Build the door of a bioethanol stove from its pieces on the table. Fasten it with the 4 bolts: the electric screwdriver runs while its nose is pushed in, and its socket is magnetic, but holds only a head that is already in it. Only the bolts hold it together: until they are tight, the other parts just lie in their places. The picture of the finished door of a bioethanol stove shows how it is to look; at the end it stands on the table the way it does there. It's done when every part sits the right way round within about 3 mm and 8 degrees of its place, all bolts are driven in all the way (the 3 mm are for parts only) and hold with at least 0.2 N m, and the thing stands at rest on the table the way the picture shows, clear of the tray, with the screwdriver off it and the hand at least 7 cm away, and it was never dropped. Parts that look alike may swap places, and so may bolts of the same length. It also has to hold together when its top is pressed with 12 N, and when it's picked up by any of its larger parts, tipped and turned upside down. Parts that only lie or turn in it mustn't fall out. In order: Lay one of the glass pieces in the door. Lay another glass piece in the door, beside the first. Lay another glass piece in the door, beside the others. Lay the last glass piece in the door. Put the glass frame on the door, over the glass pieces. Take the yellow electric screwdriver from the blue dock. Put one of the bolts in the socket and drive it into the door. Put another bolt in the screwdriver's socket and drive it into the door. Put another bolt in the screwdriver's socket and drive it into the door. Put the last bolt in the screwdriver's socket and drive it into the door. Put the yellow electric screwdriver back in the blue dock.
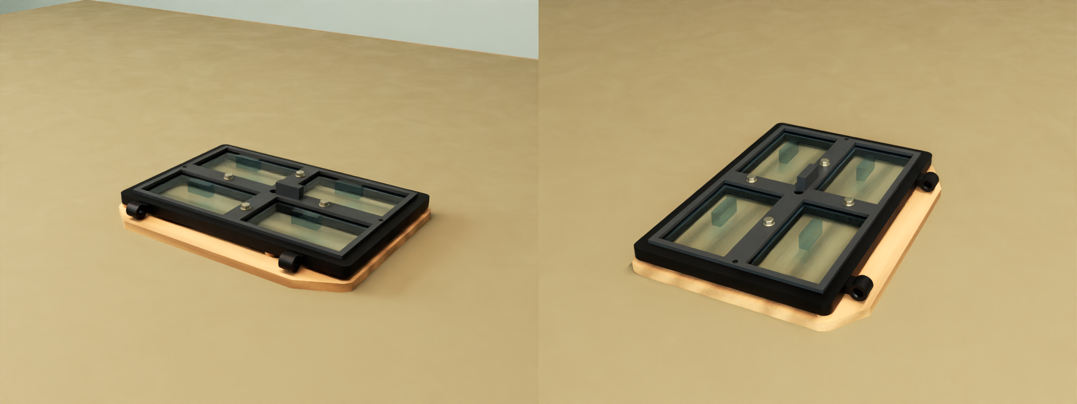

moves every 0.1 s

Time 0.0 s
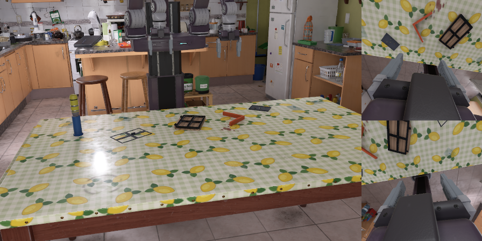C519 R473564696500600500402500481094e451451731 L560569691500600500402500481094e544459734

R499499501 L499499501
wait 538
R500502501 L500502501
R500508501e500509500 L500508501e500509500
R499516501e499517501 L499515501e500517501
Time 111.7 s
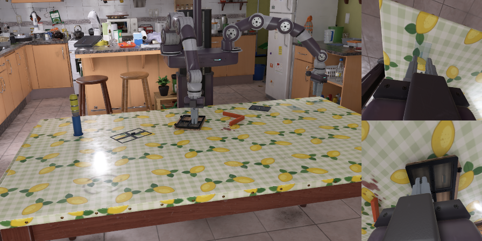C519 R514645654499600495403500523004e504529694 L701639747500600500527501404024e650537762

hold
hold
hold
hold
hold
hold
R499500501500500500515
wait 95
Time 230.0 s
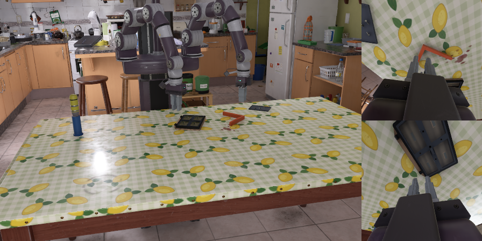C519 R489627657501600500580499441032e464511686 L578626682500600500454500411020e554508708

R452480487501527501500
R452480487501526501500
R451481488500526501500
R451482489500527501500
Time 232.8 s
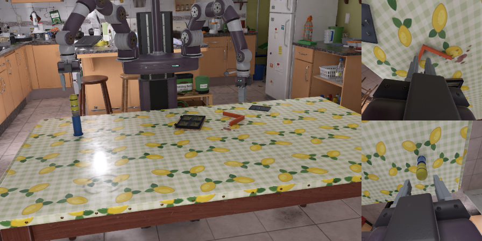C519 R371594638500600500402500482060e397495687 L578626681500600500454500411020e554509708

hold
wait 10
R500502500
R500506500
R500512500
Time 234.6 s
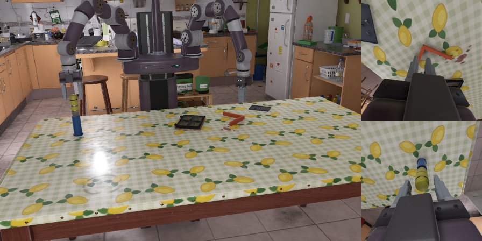C519 R371607638500600500402500482060e394501682 L578626681500600500454500411020e554509708

R499529501
R500525501
R500520502
R500513501
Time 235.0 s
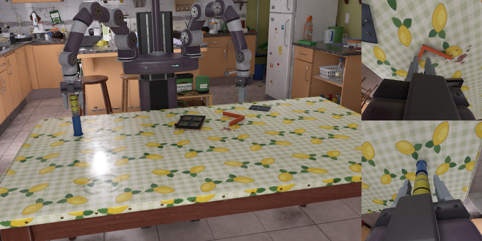C519 R371618638500600500402500482060e392508679 L577626681500600500454500411020e554508708

R500508501
R500504501
R500501501500500501500
hold
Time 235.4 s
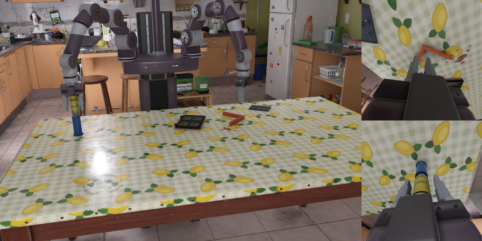C519 R371620638499600500402500482060e392510678 L577626681500600500454500411020e554508708

R501499501500500500460
R500498501500500500460
R500499501500500500460
R500499501500500500490
R500499501499500500490
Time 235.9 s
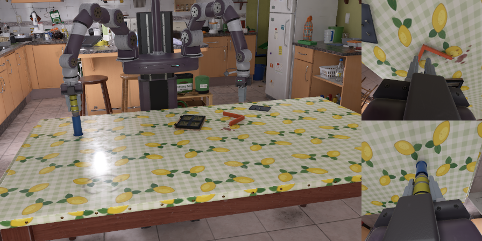C519 R371620638500600500402500482037e392510678 L578626681500600500454500411020e554508708

R500499501499500500490
R500499501500500500500
hold
hold
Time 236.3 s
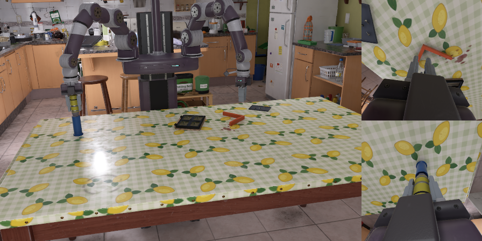C519 R371620638500600500402500482037e392509678 L578626681500600500454500411020e554508708

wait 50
R500497501 L501499502500501500489
R499492501 L504500505500504500500
R499483501 L508501509500509500500
R500474501 L514503515500514500500
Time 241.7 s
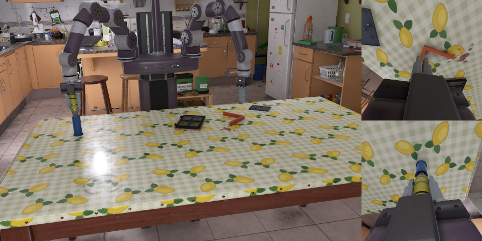C519 R370617638500600500402500482037e392507679 L579626683500600500448500415007e556509709

R501465501 L519504520500519500500
R501458501 L523506525500524500500
R502454501 L526507528500528500500
R510455500501500498500 L527507529500530500500
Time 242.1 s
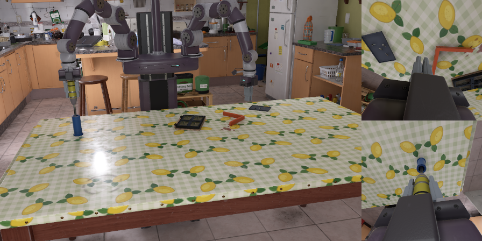C519 R371600638500600500402500482037e396498685 L589629693499600500422499438007e563511715

R522464500501500497500 L527506528500529499500
R536478499501500495500 L528505528500529499500
R547491499501500492500 L528506528501530499500
R552499500502500491500 L527507528501529499500
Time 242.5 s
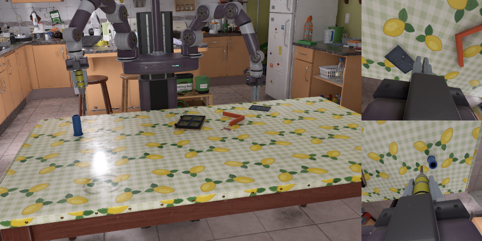C519 R385591637507600501402507482037e402492688 L601631705499600500403499477007e570514722

R553501502502500491500 L527509528500529499500
R552502505501500490500 L528511528500529499500
R552503506501500490500 L526514527501528499500
R552504507502500490500 L520519522501523499500
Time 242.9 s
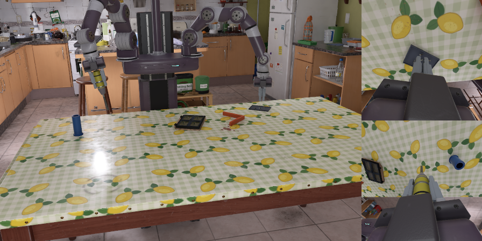C519 R407592638520598503404520482037e409490687 L612636716499600500402500520007e578520729

R551504509502500490500 L514523516500517499500
R550503510501500490500 L508520508500509499500
R550503511501499491500 L503515503
R550503513502500490500 L500508501
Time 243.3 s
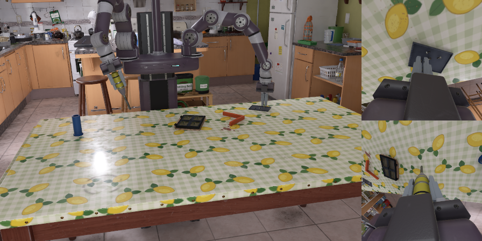C519 R430594642532595506407532482037e417490687 L617645721500600500406500535007e582529732

R550502514502500490500
R549503516502500490500
R548503517502500490500 L499498501500500500500
R547503518502500490500
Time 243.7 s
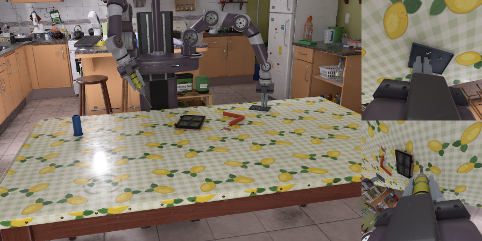C519 R451596648544589508412545484037e424491687 L616646721500600500406500535007e582529732

R546503518502500490500
R542503518501500491500
R535503517501500492500
R526502513501500494500
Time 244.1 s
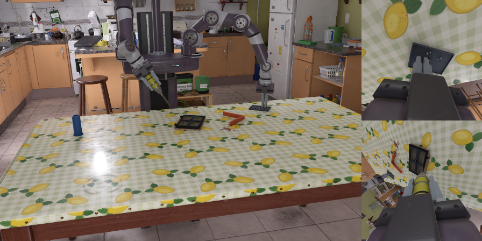C519 R470598655555583510418556485037e431493688 L617646721500600500406500535007e582529732

R517500509501500496500
R508499505
hold
R499499501500500499500
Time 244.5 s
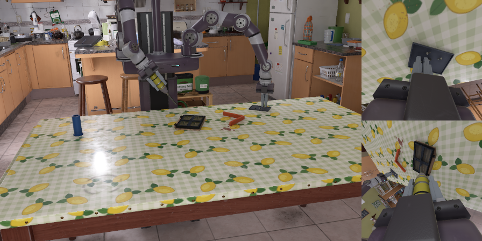C519 R475599658557581511420558485037e433494688 L616646721500600500406500535007e582529732

hold
hold
hold
hold
R498498501
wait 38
L499500501500501500500
L498501501500503500500
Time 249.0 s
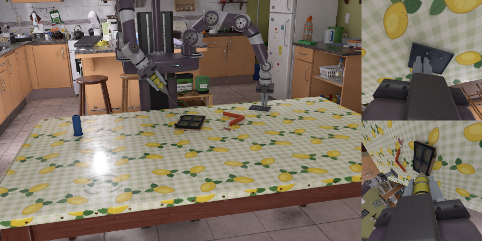C519 R475599658558581511421559485037e432494688 L616646721500600500407500536007e582529731

L498503501500504500500
L498506501500504499500
L499506501500503499500
L499505501
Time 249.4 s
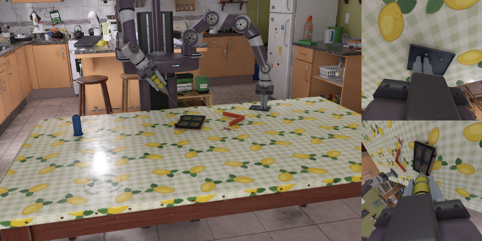C519 R475599658558581511421559485037e432494688 L616649721500600501409500541007e582531731

hold
L499500501
L499499501499500500493
hold
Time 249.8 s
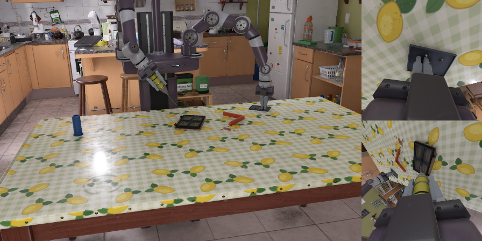C519 R475599658558581511421559485037e432494688 L616650721500600500409500541003e583532731

L499499501500500500500
hold
hold
hold
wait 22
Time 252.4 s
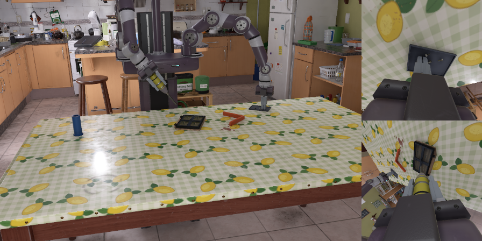C519 R475599658558581511421559485037e432494688 L616650721500600500409500541002e583532731

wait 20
L499495500
L499490500
L498482499500499500500
L495476496500497501500
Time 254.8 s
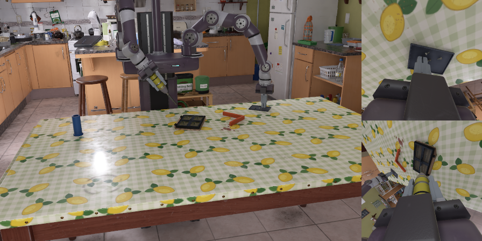C519 R475599658558581511420559485037e432494688 L616646721500600500409500540002e582528731

L487474485500492503500
L478477473499485505500
L471482465499480507500
L468488462500478508500
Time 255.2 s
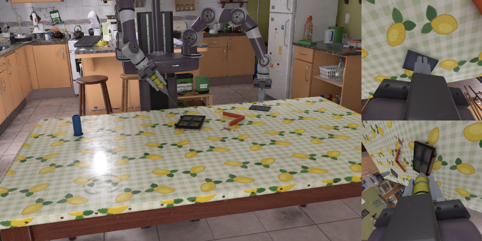C519 R474599658558581511420559485037e432494688 L608636710495600499402495521002e577520726

L465493463500478508500
L463496463500477508500
L460497465501477509500
L458498466502477509500
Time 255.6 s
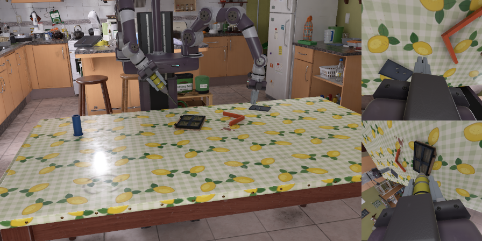C519 R475599658558581511420559485037e432494688 L593634694484599498402484488002e571519716

L456498468503477509500
L455497470503477509500
L453497472503477510500
L453497474504478510500
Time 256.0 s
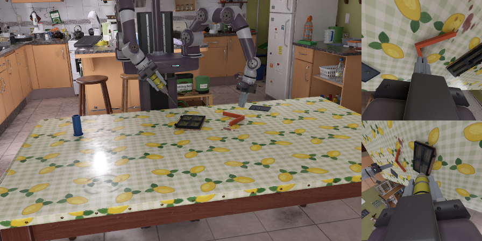C519 R475599658558581511420559485037e432494688 L574634681473596496415474455002e564518707

L453497477505478510500
L451497479506477510500
L450498480506477510500
L449498482507478510500
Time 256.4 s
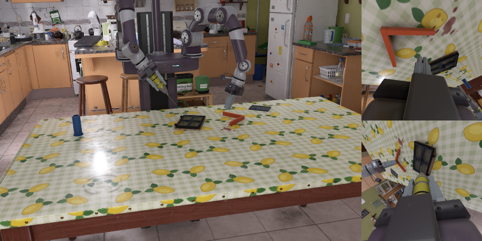C519 R474599658558581511420559485037e432494688 L553633671462592494438470428002e556518700

L448498484508478511500
L448498487508478511500
L447498489509478511500
L447498491510479511500
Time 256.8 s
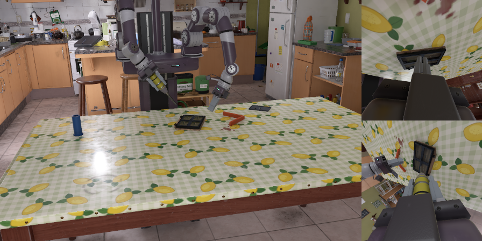C519 R474599658558581511420559485037e432494688 L531632664452587491469474408002e547519694

L447498494511479511500
L448498496511479511500
L451497498511480511500
L455497501511482510500
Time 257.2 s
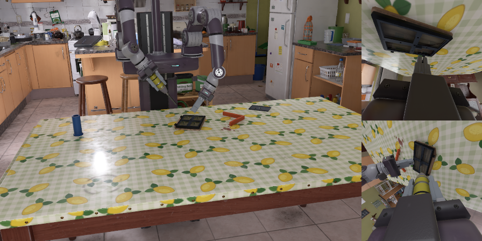C519 R474599658558581511421559485037e432494688 L509632662442581490502488401002e536520690

L464497502509486508500
L473498502507490506500
L484498502504494504500
hold
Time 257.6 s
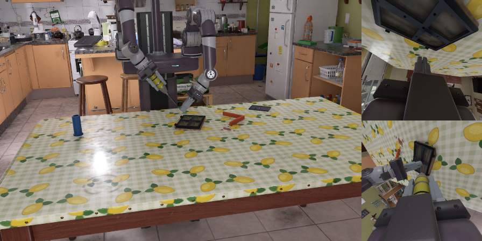C519 R474599658558581511421559485037e432494688 L497631662437577488518500402002e530521689

L499499501
hold
hold
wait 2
L500499501500499500500
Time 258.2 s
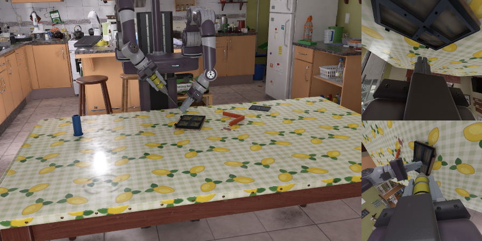C519 R474599658558581511421559485037e432494688 L497631662436576488518500402002e530521689

hold
L500499501500500500500
hold
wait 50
R500499501
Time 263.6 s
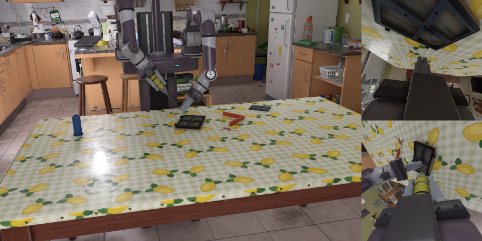C519 R474599658558581511421559485037e432494688 L497631662436576488519500402002e530521689

R502502502
R504506503
R505507503
R505506502
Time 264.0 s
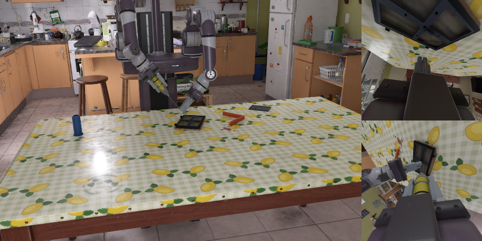C519 R476601658558581511421559485037e434496687 L497631662436576488519500402002e530521689

R503504502
R502502502
hold
hold
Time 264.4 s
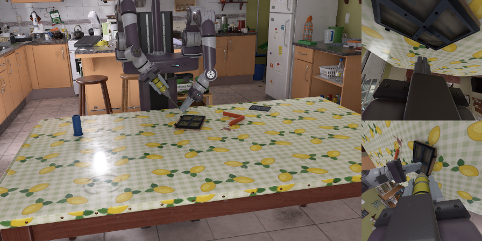C519 R477603659558581511421559485037e435497686 L497631662436576488519500402002e530521689

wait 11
R499499501
R499500501
R500500501
hold
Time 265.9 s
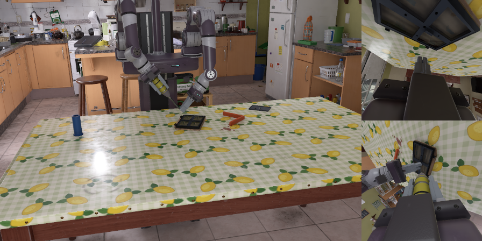C519 R477604659558581511421559485037e435497686 L497631662436576488519500402002e530521689

R501499501
R501500501
hold
R500499501498498499500
